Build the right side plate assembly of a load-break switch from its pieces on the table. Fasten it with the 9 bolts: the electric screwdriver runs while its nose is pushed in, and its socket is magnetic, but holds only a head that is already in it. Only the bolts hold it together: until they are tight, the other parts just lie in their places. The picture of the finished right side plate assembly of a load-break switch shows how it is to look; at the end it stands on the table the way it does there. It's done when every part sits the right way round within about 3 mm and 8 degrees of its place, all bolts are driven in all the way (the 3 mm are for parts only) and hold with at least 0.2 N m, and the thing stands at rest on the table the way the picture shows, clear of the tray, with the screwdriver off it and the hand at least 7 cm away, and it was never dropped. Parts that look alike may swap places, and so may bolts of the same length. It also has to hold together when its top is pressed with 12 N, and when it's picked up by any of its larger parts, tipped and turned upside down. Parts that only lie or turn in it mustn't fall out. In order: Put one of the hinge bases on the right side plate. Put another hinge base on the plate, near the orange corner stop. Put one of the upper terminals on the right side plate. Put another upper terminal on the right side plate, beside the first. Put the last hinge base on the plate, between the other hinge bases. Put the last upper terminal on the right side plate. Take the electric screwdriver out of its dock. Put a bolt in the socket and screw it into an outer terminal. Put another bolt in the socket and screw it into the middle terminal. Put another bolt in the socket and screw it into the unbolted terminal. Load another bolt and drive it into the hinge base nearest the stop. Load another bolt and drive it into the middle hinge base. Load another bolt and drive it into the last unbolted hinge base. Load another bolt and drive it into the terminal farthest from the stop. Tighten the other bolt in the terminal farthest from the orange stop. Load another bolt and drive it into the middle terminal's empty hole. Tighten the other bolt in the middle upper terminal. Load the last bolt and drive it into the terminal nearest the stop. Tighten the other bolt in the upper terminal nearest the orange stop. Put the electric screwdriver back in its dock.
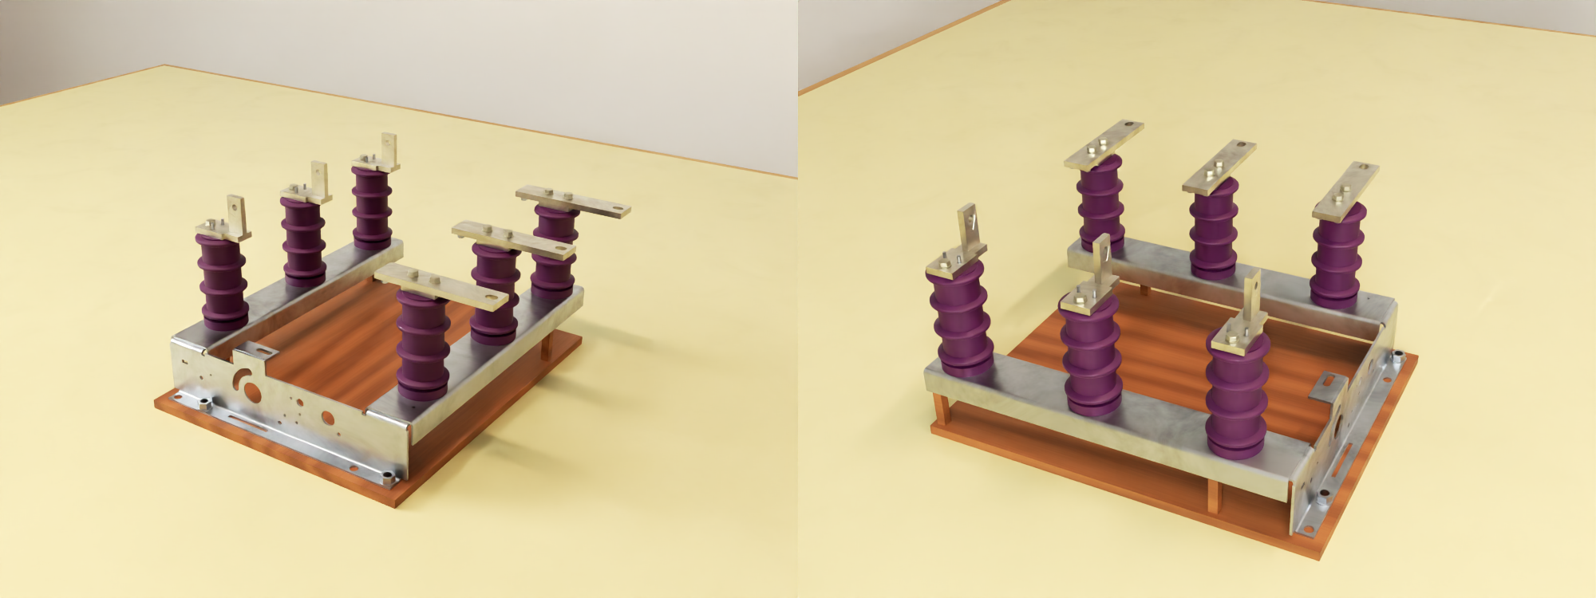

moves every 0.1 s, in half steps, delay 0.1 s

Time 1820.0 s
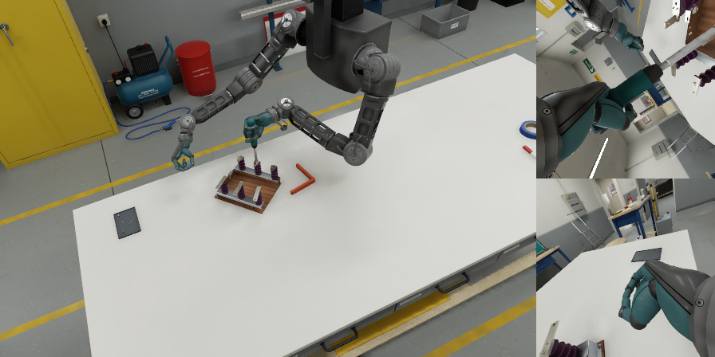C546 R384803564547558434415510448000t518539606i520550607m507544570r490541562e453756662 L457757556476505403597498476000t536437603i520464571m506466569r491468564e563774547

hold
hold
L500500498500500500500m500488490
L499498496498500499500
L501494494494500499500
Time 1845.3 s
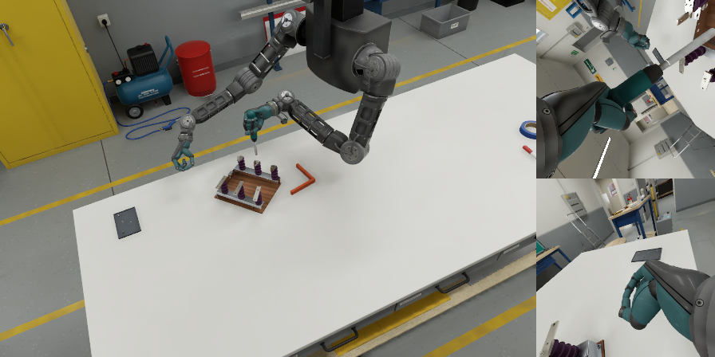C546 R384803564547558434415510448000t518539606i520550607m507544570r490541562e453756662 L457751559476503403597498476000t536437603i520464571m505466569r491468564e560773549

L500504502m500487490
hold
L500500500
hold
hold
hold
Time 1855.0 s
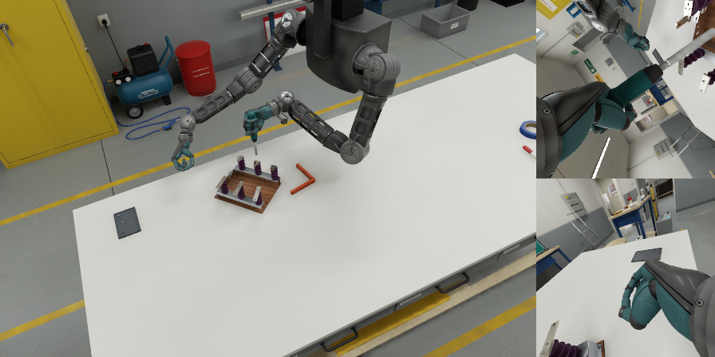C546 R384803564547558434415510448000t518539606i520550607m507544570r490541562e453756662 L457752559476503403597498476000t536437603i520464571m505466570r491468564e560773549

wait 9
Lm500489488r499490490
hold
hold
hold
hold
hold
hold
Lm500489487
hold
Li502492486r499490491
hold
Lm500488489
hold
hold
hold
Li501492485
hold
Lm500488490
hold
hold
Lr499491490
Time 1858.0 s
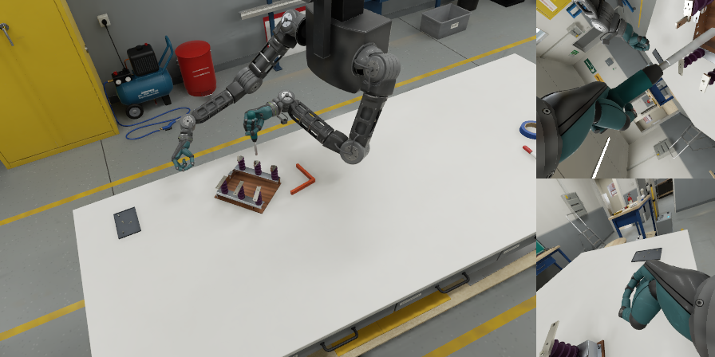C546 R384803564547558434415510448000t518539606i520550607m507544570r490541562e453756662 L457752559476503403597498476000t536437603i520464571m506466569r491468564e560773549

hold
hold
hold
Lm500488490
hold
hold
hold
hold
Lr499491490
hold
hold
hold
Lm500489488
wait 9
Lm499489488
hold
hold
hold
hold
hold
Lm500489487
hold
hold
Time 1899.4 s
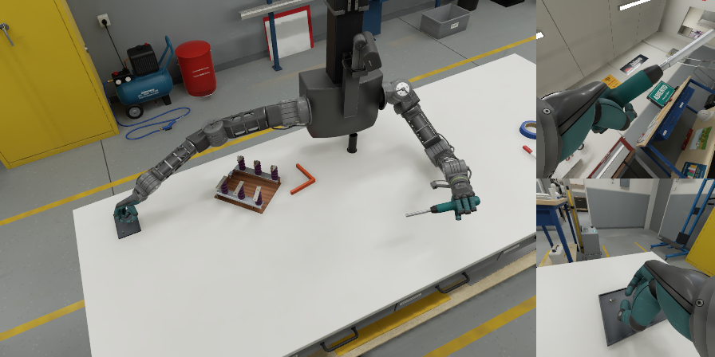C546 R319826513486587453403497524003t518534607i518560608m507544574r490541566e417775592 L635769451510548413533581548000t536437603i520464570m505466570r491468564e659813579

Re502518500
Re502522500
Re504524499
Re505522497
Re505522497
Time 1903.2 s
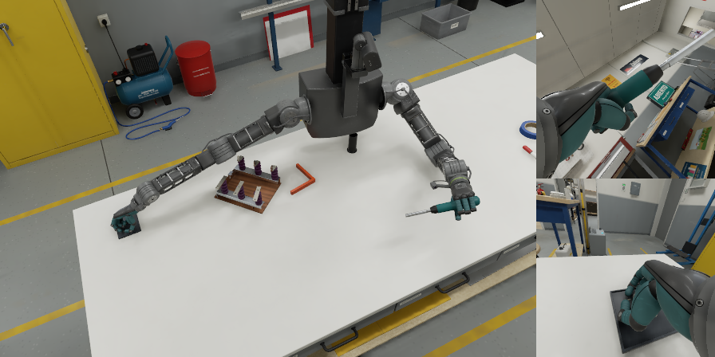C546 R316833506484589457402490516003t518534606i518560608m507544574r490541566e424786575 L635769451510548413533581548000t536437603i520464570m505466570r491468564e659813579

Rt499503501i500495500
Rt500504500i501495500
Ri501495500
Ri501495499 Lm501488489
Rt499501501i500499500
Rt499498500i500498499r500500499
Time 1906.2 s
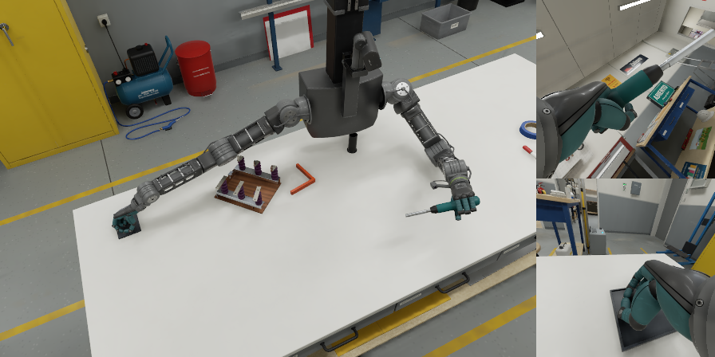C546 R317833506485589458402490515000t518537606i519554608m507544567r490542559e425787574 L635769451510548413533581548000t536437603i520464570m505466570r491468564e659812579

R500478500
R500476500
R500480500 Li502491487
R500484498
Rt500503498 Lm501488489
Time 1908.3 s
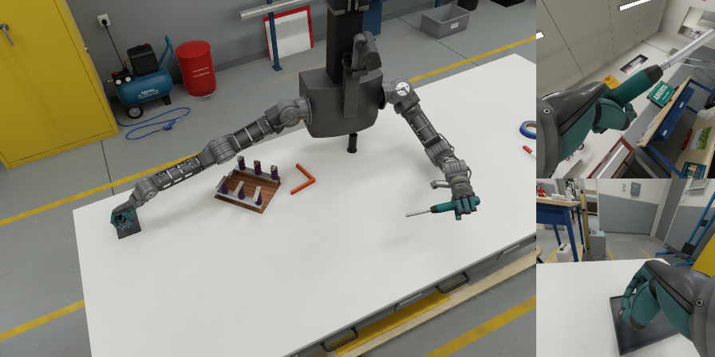C546 R317827506485589457402490516000t518537606i519553608m507544567r490542559e424787575 L635769451510548413533581548000t536437603i520464570m505466570r491468564e659812579

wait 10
Lm501488489
hold
hold
hold
hold
hold
Lm499488489
hold
hold
hold
Lr499491489
Rt501503499
hold
hold
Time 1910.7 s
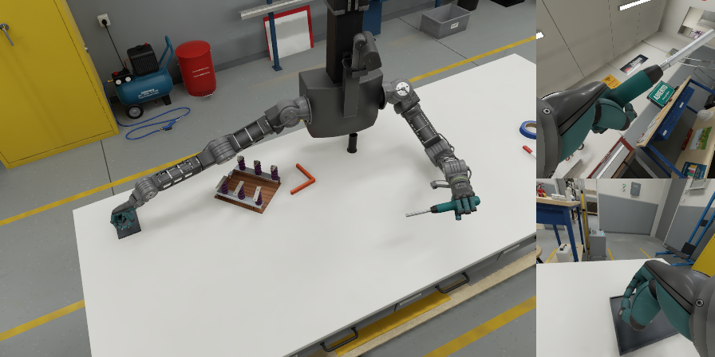C546 R317827506485589457402490516000t518537606i519553608m507544567r490542559e424787575 L635769451510548413533581548000t536437603i520464570m505466570r491468564e659812579

hold
hold
hold
hold
hold
hold
hold
Lm500489489
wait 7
Lm501488489
hold
hold
Li502491487
R500502498
R500506498
R500510498 Lm500489488
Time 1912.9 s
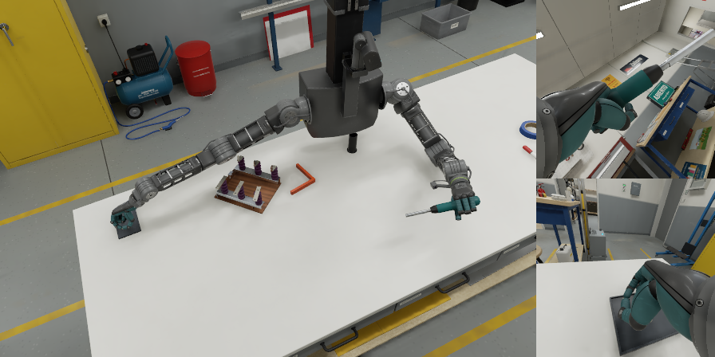C546 R317828506485589458402490516000t518537606i519553609m507544567r490542559e424787575 L635769451510548413533581548000t536437603i520464570m506466570r491468564e659812579

R500518500
R500522500
R501524498 Lm499488489
R501520498 Li501491487
R500512500
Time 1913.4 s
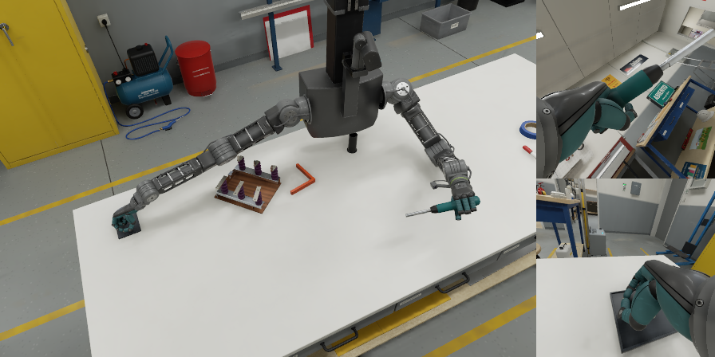C546 R317832506485589458402490515000t518537606i519553609m507544567r490542559e424787573 L635769451510548413533581548000t536437603i520464570m506466570r491468564e659812579

R500506500
Rt500502499
hold
hold
hold
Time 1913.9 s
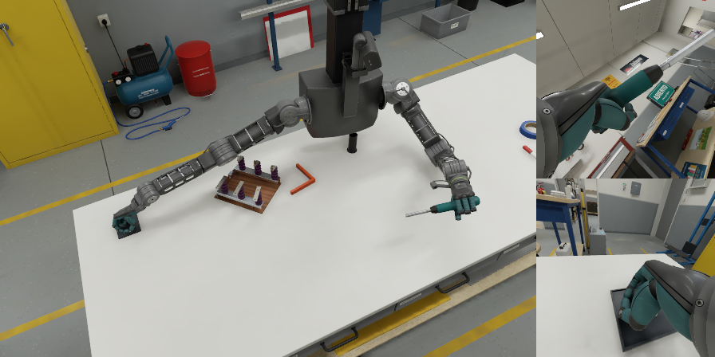C546 R316834506484589457402490515000t519537606i519553609m507544567r490542559e425787573 L635769451510548413533581548000t536437603i520464570m505466570r491468564e659812579

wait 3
Ri501497498
Lm500488489
Rt500501500i500499499
Rt500499500i499500500
Rt500498500i499502500
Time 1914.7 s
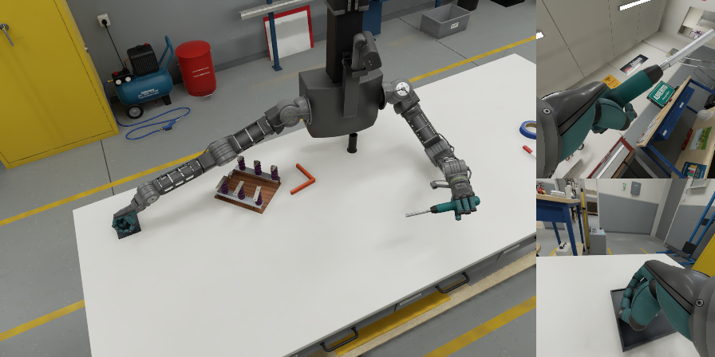C546 R316834506484589457402490515000t519537606i519553608m507544567r490542559e425787573 L635769451510548413533581548000t536437603i520464570m505466570r491468564e659812579

Rt500499500i500500501
Rt500497500i500502500
Rt500495501i500504500
Rt499494501i499505500
Rt499494502i499505500
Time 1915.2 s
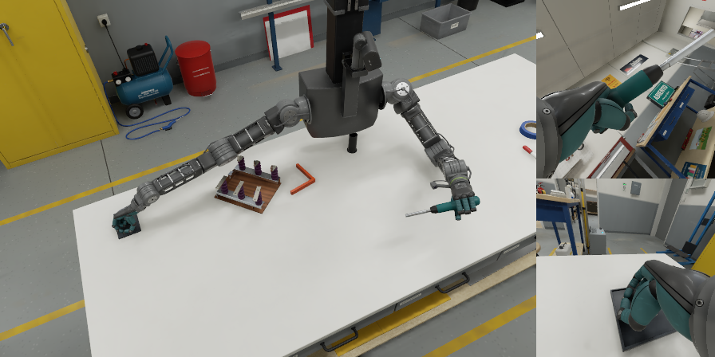C546 R316834506484589457402490515000t519535605i519555608m507544567r490542559e425787573 L635769451510548413533581548000t536437603i520464570m505466570r491468564e659812579

Rt499495502i499502500
Ri500499500 Lr500491489
Rt499496502i500499500
Ri500499500
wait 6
Lm501488489
Rt500497501 Lr499491489
R504502499
R504498501 Lm500488489
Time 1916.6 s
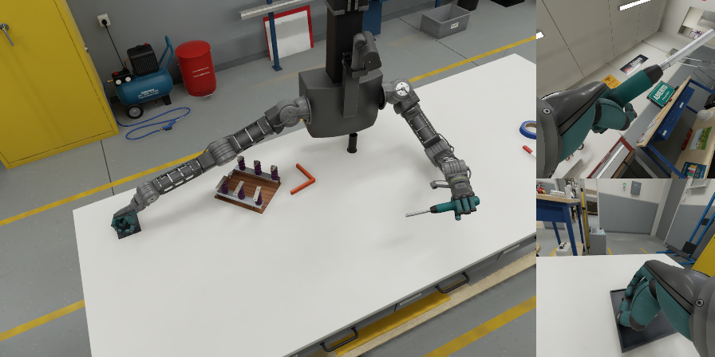C546 R316833506485589457402490515005t518532605i518558608m507544567r490542559e425787573 L635769451510548413533581548000t536437603i520464570m506466570r491468564e659812579

R505490505
R507480511
R506474517t500503500i500502500m500500502r500499502
R507474519t500505500m500500505r500499504
R506480517t499504500m499500505r500499505
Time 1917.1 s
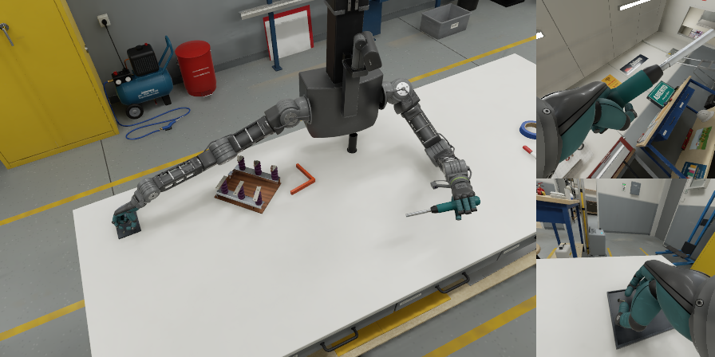C546 R317830509484589457402490516007t518529607i518559608m507544567r490541560e424791579 L635769451510548413533581548000t536437603i520464570m506466570r491468564e659812579

R505488511m499500504r500500504 Lm499488489
R503494505r500500503
Ri500500499m500500502
hold
hold
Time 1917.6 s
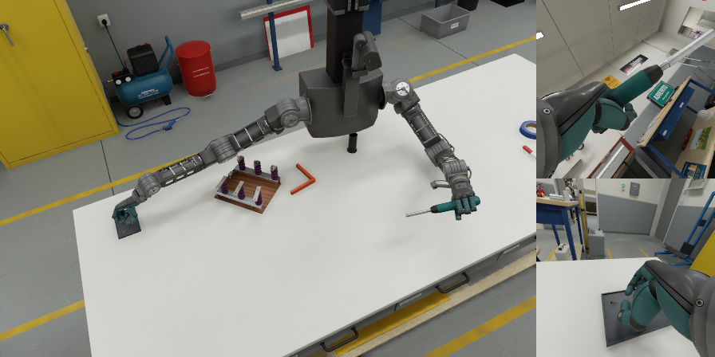C546 R318827512484589458402490516004t518534607i518561608m506543574r490540566e423793583 L635769451510548413533581548000t536437603i520464570m505466570r491468564e659812579

hold
hold
hold
hold
hold
hold
Lm500488489
hold
Lr499491490
hold
hold
hold
hold
hold
Lr499491489
hold
hold
hold
hold
hold
hold
hold
Lm501488489
hold
hold
hold
hold
hold
Lm500489489
hold
hold
Lm499489489
hold
hold
Lr500491489
hold
hold
Li502491487
hold
hold
hold
hold
Lr499491489
hold
Lm500489488
hold
hold
hold
hold
hold
hold
Lm501488489
Li501491487
hold
Lm500488489
hold
hold
hold
hold
hold
Lm499488489
hold
hold
hold
hold
hold
hold
hold
hold
hold
hold
Lm500488489
hold
hold
hold
hold
hold
hold
hold
hold
hold
Lm501488489
hold
hold
hold
hold
hold
Lm499489489
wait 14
Lm500489489
hold
hold
hold
hold
hold
hold
hold
hold
Lm501489488
hold
hold
hold
Lm500488489
hold
hold
hold
hold
Lm499488489
hold
hold
hold
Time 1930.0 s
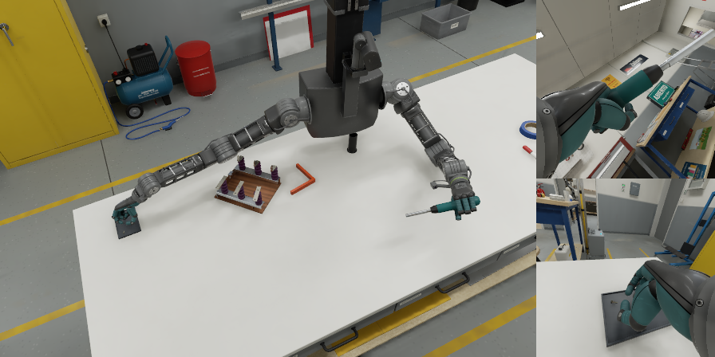C546 R318827511484589457402490516004t518534606i518561608m506543574r490540566e423793583 L635769451510548413533581548000t536437603i520464571m505466570r491468564e659812579

hold
hold
hold
Lr499491489
hold
hold
Li502491488
Lm500488489
hold
hold
hold
hold
hold
hold
Li501491487
hold
hold
Lm501489488
hold
hold
hold
hold
Lm500488489
hold
hold
hold
Lm499488489
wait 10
Lm500489488
hold
hold
hold
hold
Li502492486
hold
hold
Lm501488489
hold
R500500498 B498499500
Li501491487m500488489 B488497500
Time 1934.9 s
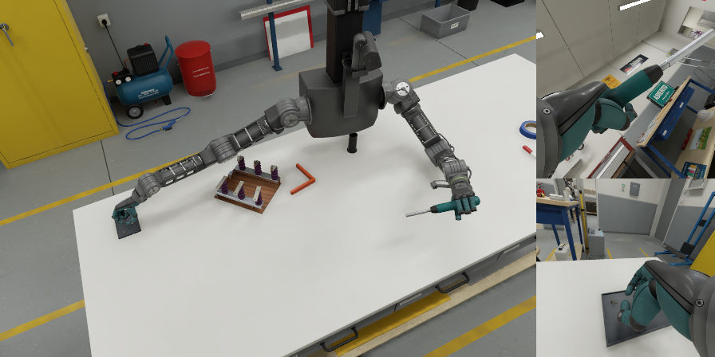C546 R318827511484589457402490516004t518534607i518561608m506543574r490540566e423793583 L635769451510548413533581548000t536437603i520464570m506466570r491468564e659812579

L498500500 B474495500
B465492500
B466492500
B477495500
Lr500491489
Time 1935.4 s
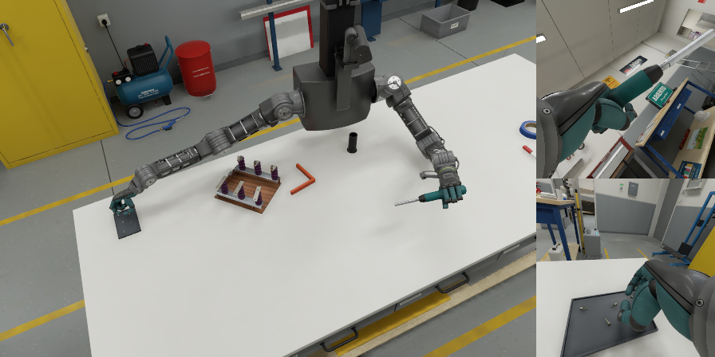C546 R311827526484589458402490516004t518534606i518561608m506543574r490540566e418793595 L628770466509548413532581549000t536437603i520464570m506466570r491468564e654812591

Lm499488489
hold
hold
hold
Lr499491489
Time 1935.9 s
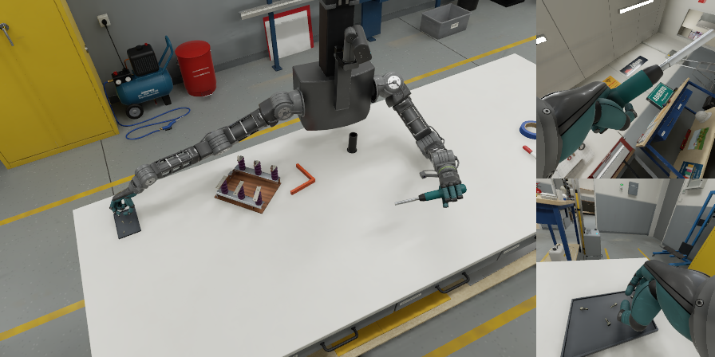C546 R312827525484589458402490516004t518534606i518561608m506543574r490540566e417793597 L628769465510548413533581548000t536437603i520464570m505466570r491468564e653812593

hold
hold
Lm500488489
hold
hold
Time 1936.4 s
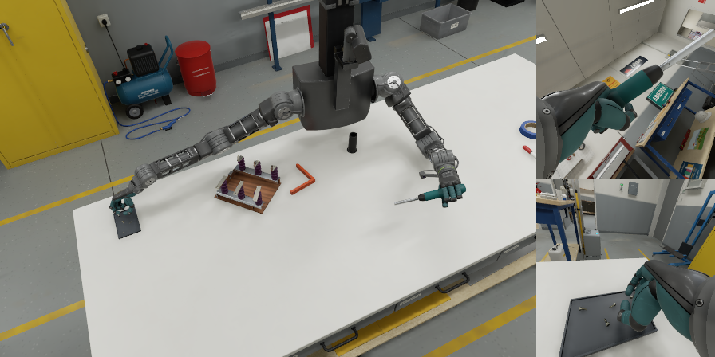C546 R312827525484589458402490516004t518534606i518561608m506543574r490540566e417793597 L628769465510548413533581548000t536437603i520464570m505466570r491468564e653813593

hold
hold
hold
Rt500499500i500501500
R500494498t499487501i498513500
R500488498t499487500i498511500
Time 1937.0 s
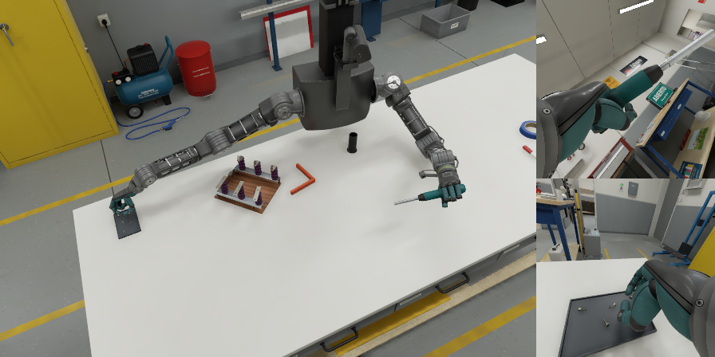C546 R312827525484589458402490516005t517533607i518562608m506543574r490540566e417793597 L628769465510548413533581548000t536437603i520464570m505466570r491468564e653813593

R500482500t499490501i498510500
R500478500t498488506i498514509
R500478500t499484514i499523517
R500480500t499474515i499530513
R500486498t500475509
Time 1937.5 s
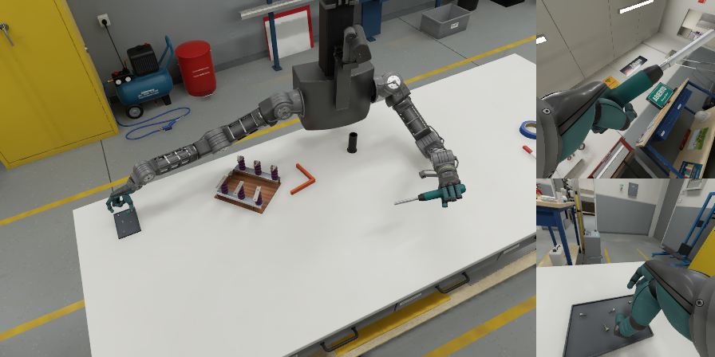C546 R312822525484589458402490516043t516509618i515591622m506544574r490540566e416792597 L628769465510548413533581548000t536437603i520464570m505466570r491468564e653813593

Rt501484503
Rt500494500 Lm501488489
R502500500t499498499
hold
hold
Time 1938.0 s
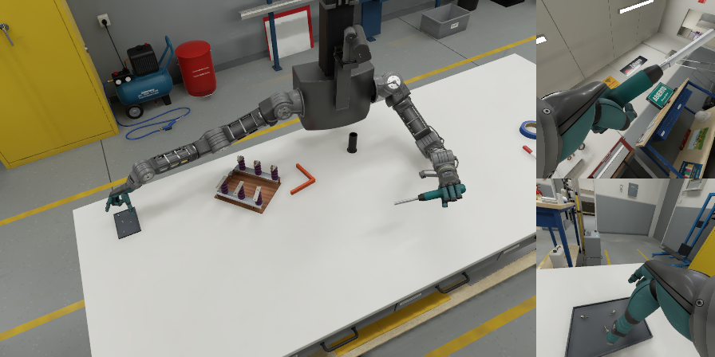C546 R312820525484589457402490516072t515488623i515606624m506544574r490540566e416791597 L628769465510548413533581548000t536437603i520464570m506466570r491468564e653813593

R500500500 Lm500488489
Li502491488
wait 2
Lm499488489
hold
R504498501 Li501491487
R509494502500500498500e495498514
R513492501499500496500e493492520
R516490500499500494500e491490523
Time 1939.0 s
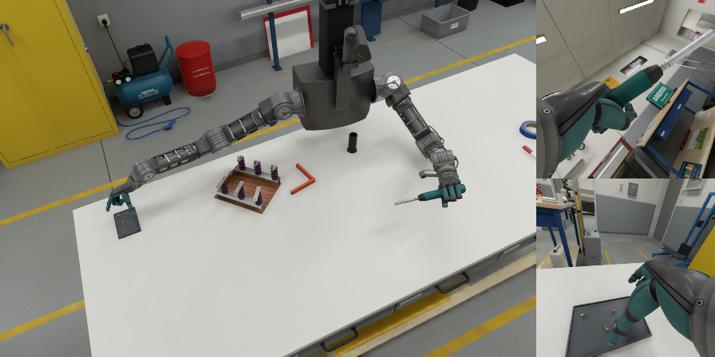C546 R313820525485589457402491516072t515488623i515606624m506544574r490540566e416791598 L628769465510548413533581548000t536437603i520464571m505466570r491468564e653812593

R524490498500498492500e492492525
R532492496502498491500e490490527
R538494495502498491500e491486529
R539496492501496489500e490484527
R541500492503496489500e491484523
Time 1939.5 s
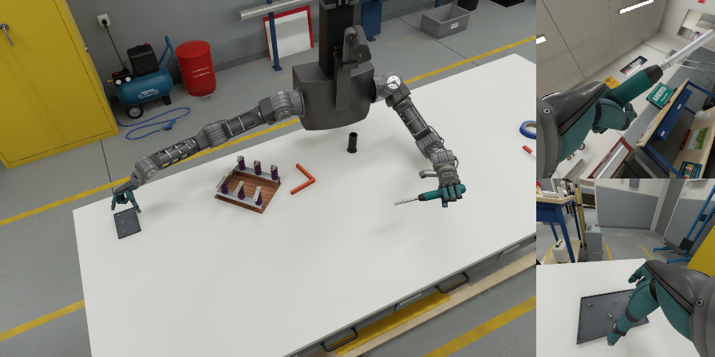C546 R320817525491590458401497515072t515488623i515606624m506544574r490540566e414789606 L628769465510548413533581548000t536437603i520464571m505466570r491468564e653812593

R542504494505496488500e493484520
R540504494506496490500e494484518
R533508494504498493500e495488514
R524506496502498493500
R512502499 Lm500489488
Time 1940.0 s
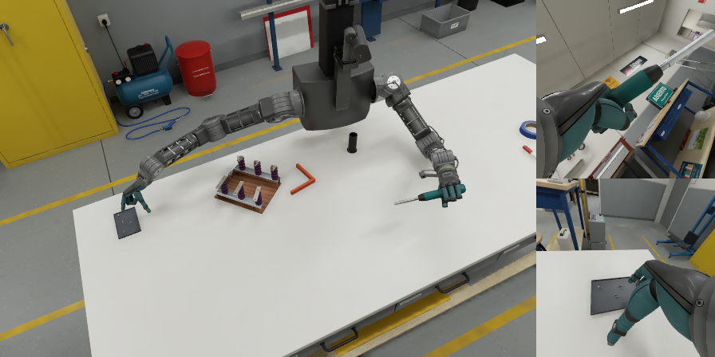C546 R331818524500592461401505513072t515488623i515606624m506544574r490540566e412785611 L628769465510548413533581548000t536437603i520464571m505466570r491468564e653813593

R504500499
R502500500502500500500
hold
hold
hold
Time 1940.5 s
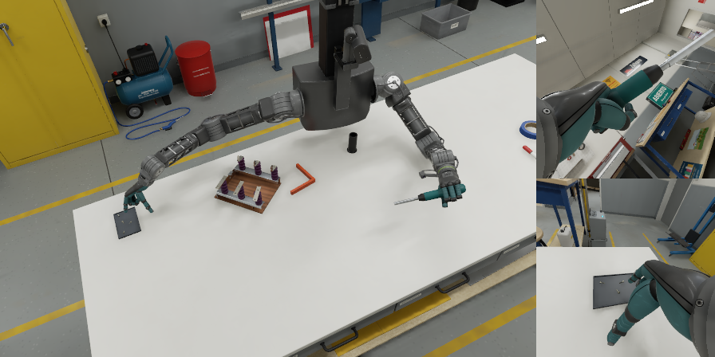C546 R332818524502593462401507512072t515488623i515606624m506544574r490540566e412785611 L628769465510548413533581548000t536437603i520464571m506466570r491468564e653813593

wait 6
Lm501488489
hold
hold
R500502500
R500508500 Lm500488489
R500514498
R500518498
R500520500e499498504 Lm499488489
R500518500 Li501492486
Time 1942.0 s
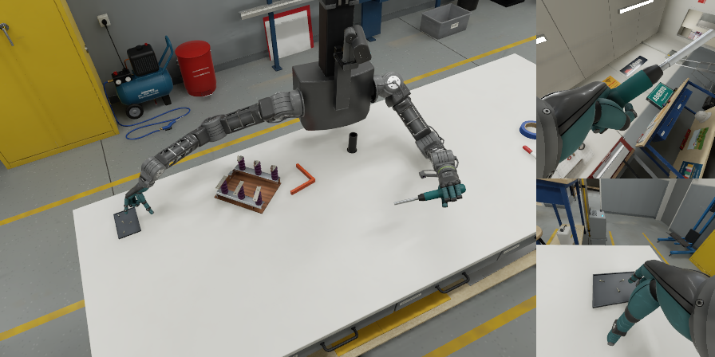C546 R332821524502593462401507512072t515488623i515606624m506544574r490540566e412785611 L628769465510548413533581548000t536437603i520464571m506466570r491468564e653813593

R501514498 Lr499491489
hold
hold
R500500500
hold
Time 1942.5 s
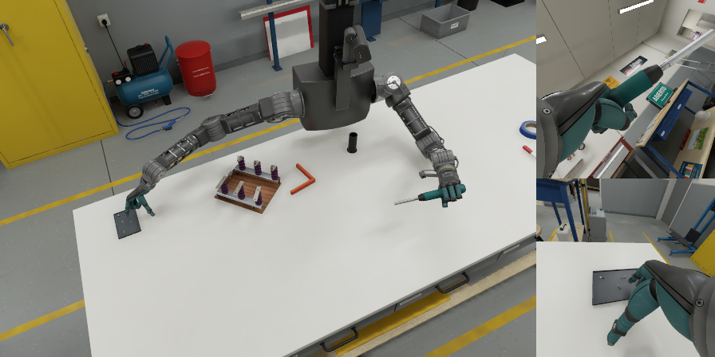C546 R332824523502593462401507512072t515488623i515606624m506544574r490540566e412785612 L628769465510548413533581548000t536437603i520464570m505466570r491468564e653813593

hold
hold
hold
hold
hold
Li502491487
hold
Lm500489489
Lr499491490
hold
hold
Li501491487
hold
hold
Lm501489488
hold
hold
Lr499491489
hold
Lm500488489
hold
hold
hold
hold
Lm499488489
hold
hold
Lr500491489
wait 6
Lm500489489
hold
hold
hold
hold
hold
Lr499491489
Lm501489489
hold
hold
hold
hold
hold
Lm500489489
hold
Li502491488
hold
Lm499489488
hold
hold
hold
hold
Li501491487
hold
hold
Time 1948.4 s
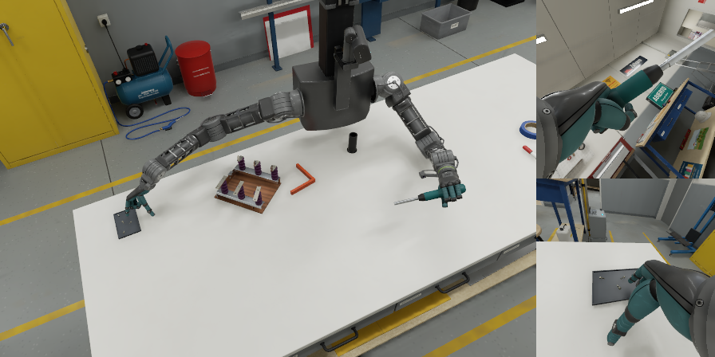C546 R332824523502593462401507512072t515488623i515606624m506544574r490540566e412785612 L628769465510548413533581548000t536437603i520464570m505466570r491468564e653813593

Lm500488489
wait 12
R501502496
R501508489
R504514484
R504518484
R503516489
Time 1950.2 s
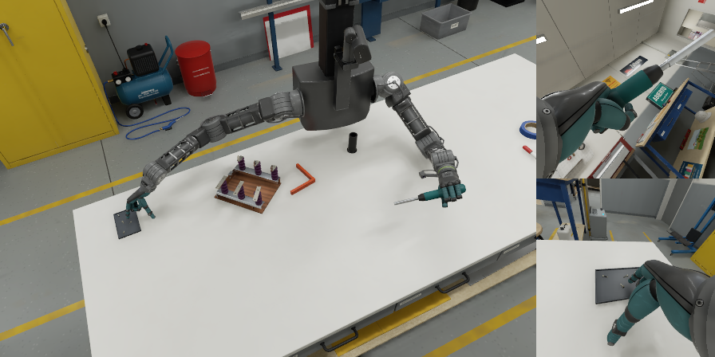C546 R333826521502593462401507512072t515488623i515606624m506544574r490540566e412785610 L628769465510548413533581548000t536437603i520464570m505466570r491468564e653813593

R501514494498498500500
R501510498
Lm501489489
R503500497
R507500494
